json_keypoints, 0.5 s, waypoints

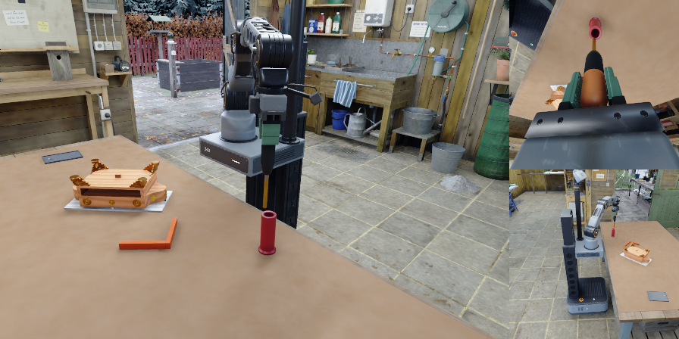R 386 464 316, 0 -1 -100, 61 79 -1, 34. Base. Camera 949 977 549, -66 -65 -39, -71 70 3
{"arm": {"points": [385.4, 465.6, 436.0, 369.7, 443.1, 316.1, 402.3, 485.6, 315.9]}, "base": [0.0, 0.0, 0.000]}

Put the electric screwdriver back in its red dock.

{"arm": {"points": [381.1, 475.8, 428.1, 369.7, 458.1, 308.2, 393.6, 490.2, 307.9]}, "base": [0.1, 0.0, 0.000]}
